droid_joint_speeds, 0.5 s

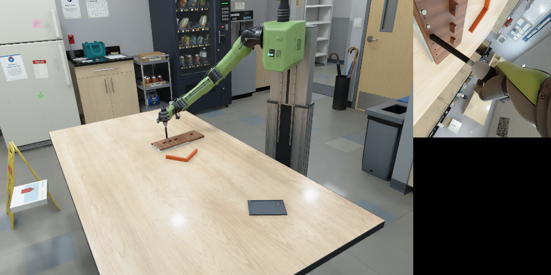R joints -6 46 48 45 -44, 470 -589 160, 82 -57 -5, 57 82 -3, 0, tips 35 64 102, 20 38 67, 6 37 67, -10 35 60. Torso joints 810. Base. Camera 1658 735 778, -72 -57 -40, -61 79 -4

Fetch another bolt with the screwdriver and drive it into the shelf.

[0.02, 0.00, -0.03, 0.03, -0.02, 1.00, 0.000, 0.000, 0.000, 0.000, 0.000, 0.000, 0.000, 0.000, 0.000, 0.000, 0.000, 0.000, -0.008, 0.000, 0.000, 0.000]
